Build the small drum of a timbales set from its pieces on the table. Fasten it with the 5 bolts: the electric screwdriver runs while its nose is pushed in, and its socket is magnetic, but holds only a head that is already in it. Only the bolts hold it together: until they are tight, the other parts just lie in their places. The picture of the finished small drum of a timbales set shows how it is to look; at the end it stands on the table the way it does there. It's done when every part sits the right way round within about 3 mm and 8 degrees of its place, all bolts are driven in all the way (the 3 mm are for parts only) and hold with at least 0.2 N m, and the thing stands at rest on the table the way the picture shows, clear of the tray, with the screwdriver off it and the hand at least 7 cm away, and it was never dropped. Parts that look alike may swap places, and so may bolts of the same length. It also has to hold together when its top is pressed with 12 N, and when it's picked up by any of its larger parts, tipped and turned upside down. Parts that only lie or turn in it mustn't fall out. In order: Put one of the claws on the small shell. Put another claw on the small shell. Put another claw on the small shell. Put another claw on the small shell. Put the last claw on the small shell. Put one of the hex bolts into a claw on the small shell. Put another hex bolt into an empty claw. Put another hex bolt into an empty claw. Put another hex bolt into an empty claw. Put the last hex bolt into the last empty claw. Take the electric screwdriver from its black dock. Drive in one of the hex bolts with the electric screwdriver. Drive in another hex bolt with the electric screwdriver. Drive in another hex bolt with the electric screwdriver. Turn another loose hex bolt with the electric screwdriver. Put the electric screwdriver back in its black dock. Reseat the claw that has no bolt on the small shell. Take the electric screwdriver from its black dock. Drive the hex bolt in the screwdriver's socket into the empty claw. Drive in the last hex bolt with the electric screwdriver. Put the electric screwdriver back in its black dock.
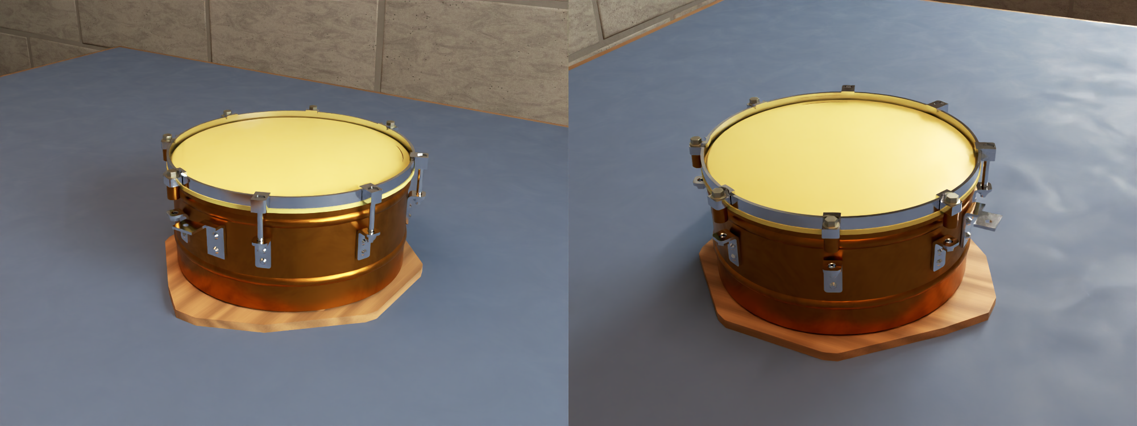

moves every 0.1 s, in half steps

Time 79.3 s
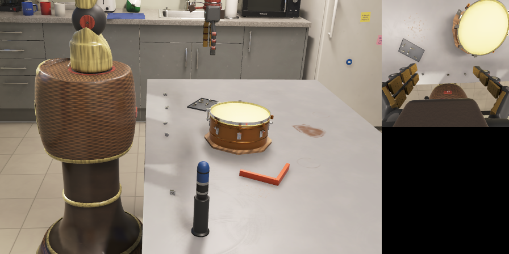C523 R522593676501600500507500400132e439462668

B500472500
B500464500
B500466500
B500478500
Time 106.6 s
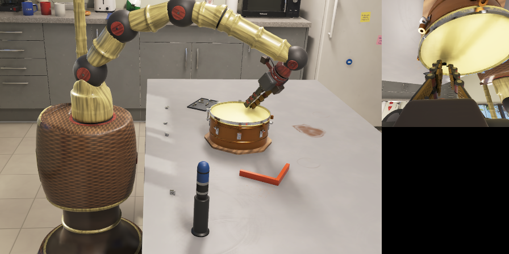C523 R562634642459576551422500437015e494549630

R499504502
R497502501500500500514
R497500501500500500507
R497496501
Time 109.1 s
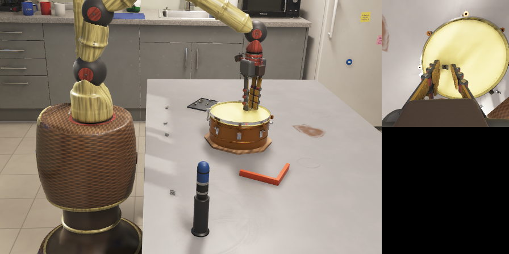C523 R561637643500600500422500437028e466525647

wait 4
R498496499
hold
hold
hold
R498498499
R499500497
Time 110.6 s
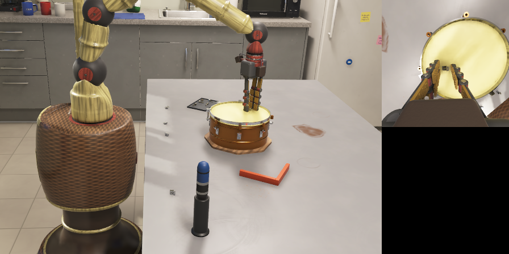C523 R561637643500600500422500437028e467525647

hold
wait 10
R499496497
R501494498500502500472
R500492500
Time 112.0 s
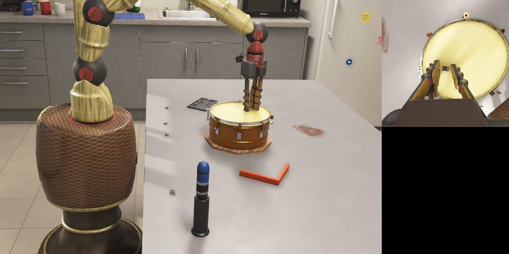C523 R562637643500600500421500438028e467525647

hold
hold
hold
hold
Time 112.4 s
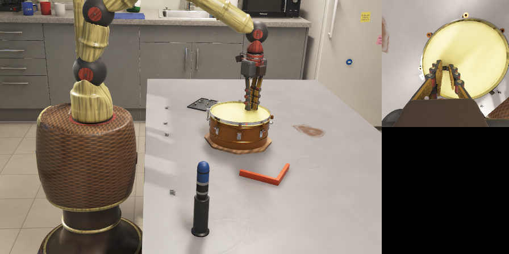C523 R561637643500600500421500438016e467525647

hold
hold
hold
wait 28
R498494499
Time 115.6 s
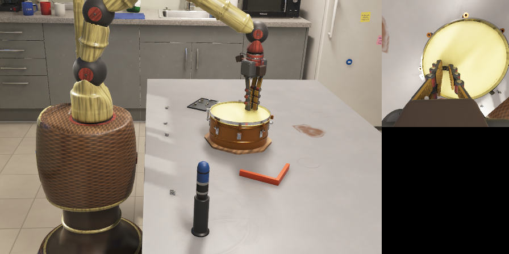C523 R561637643500600500421500438015e467525647

R503482504
R509466509
R523456525
R540454540
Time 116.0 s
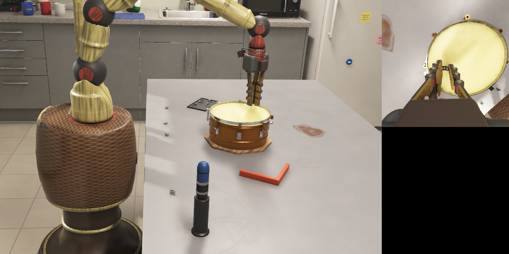C523 R564631645500600500421500438015e467524648

R546470546500498500500
R544490542
R529508528
R514514512
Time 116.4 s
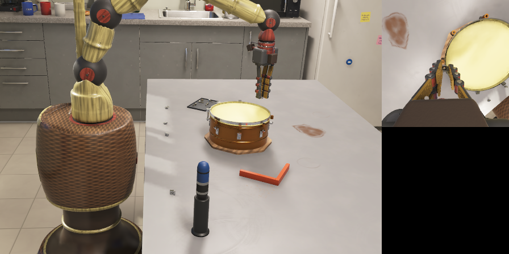C523 R573629654499600500422499437015e474528652

R504510502
hold
hold
hold
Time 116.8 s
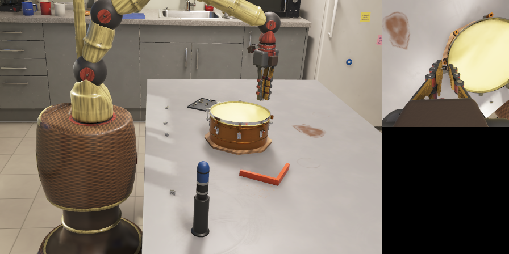C523 R574630655500600500422500437015e475529652

hold
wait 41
R498500499
R501504498
R503508499
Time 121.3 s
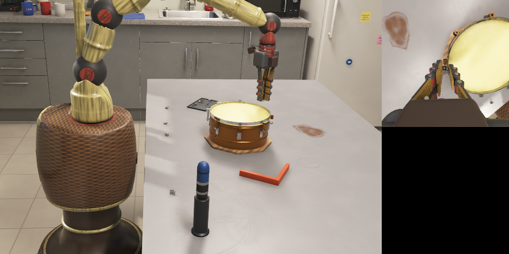C523 R574631655500600500422500437015e475529652

R503512499
R500514500
R498512499
R496508498
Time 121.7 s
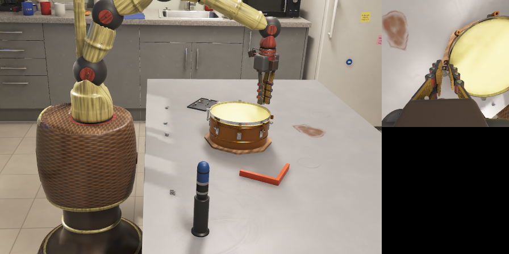C523 R575635655500600500422500437015e477530652

R496506498
R496504498
R497502496
R497500496
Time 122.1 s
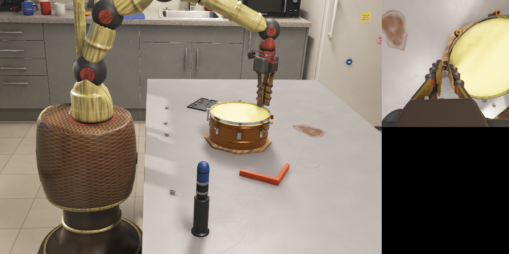C523 R575636654500600500422500437015e477531652

R496500498
hold
hold
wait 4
R496496498
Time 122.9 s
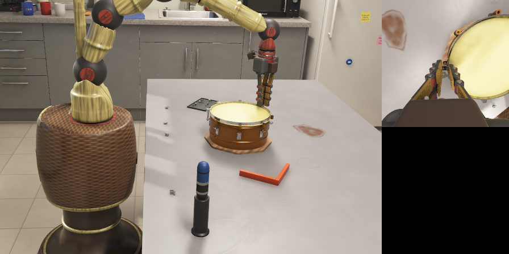C523 R574637654500600500422500437015e477531652

R496498496
R496500496
R496500496
R496500498
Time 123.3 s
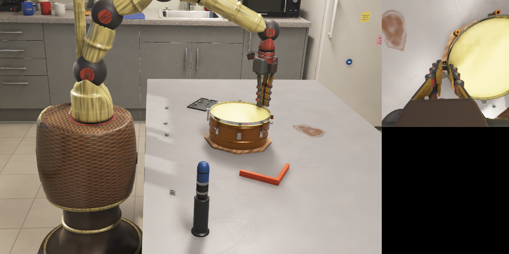C523 R574637654500600500422501437015e477531651

R496502498
hold
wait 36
R497498496500500500515
R497498496500500500509
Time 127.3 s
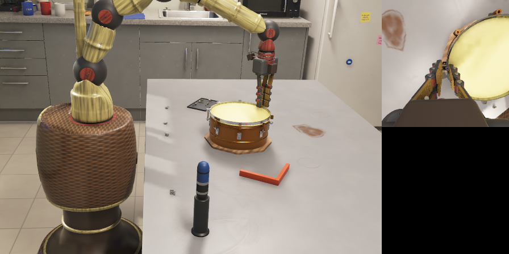C523 R574638654500600500422501437015e477531651

hold
hold
hold
hold
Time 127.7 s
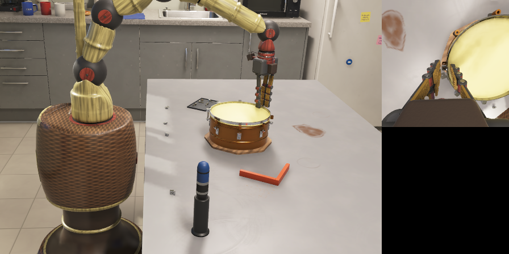C523 R574638654500600500422500437024e477531651

R496490500500500500508
R496474500500498500500
R486456502500490500500
R459448506500478500500
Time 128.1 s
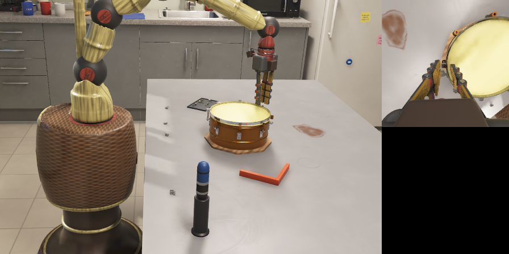C523 R573633654500600500424500435026e475529652

R432450511500468500500
R417458514500462500500
R412472514502458501500
R413486512502458501500
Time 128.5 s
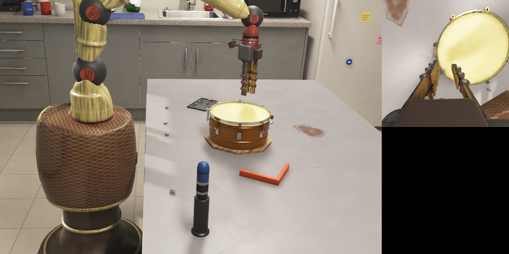C523 R556625657501600500444501417032e459519652

R412496510499458502500
R407500511499458502500
R406504513501458503500
R408512514501460503500
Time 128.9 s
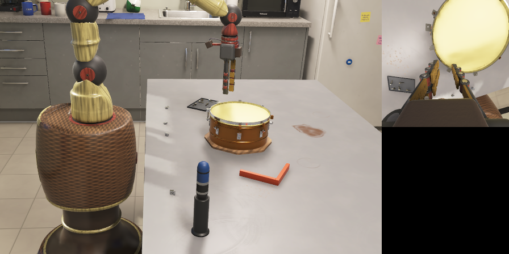C523 R537625659501600500473500404032e442513653

R411516511499462502500
R411518511499462502500
R410518511502462501500
R411524511502462501500
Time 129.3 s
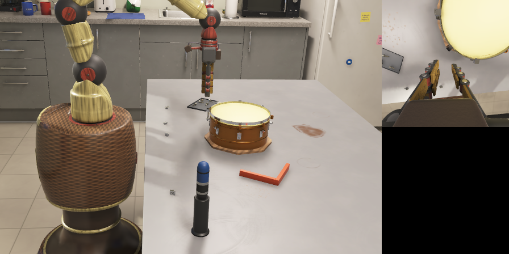C523 R518630662501600500502500400032e427510652

R413528512501462503500
R416534516499462502500
R418540517500464500500
R419544513502464501500
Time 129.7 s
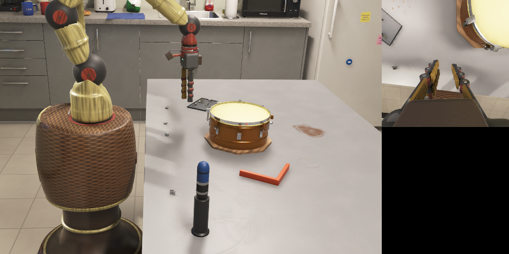C523 R500638665502600500530499405032e415510652

R421548510501466503500
R427552512501468503500
R434556511502472501500e481514497
R449556508500478500500
